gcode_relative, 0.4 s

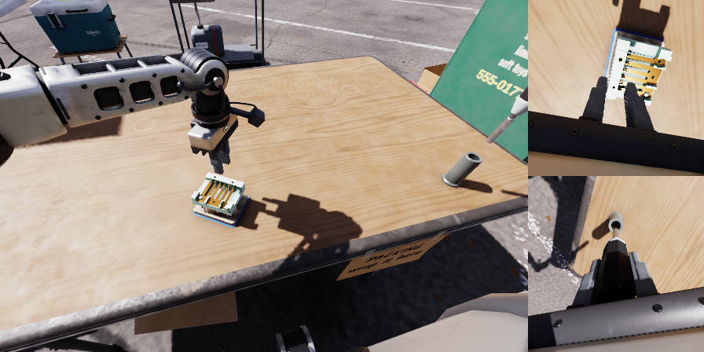R 377 -643 301, -1 0 -100, 83 55 -1, 33. L 489 -21 123, -1 1 -100, -82 58 1, 23. Base. Head -15 49. Camera 116 -21 495, 63 -17 -76, -26 -97 0

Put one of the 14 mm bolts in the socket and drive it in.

T1 G91 G1 X-4.4 Y-2.2 Z0.7 A0.1 B0.0 C-0.5 S0.0
T2 G91 G1 X0.3 Y-3.4 Z-0.1
M100 (base) 0.0 0.1 -0.6
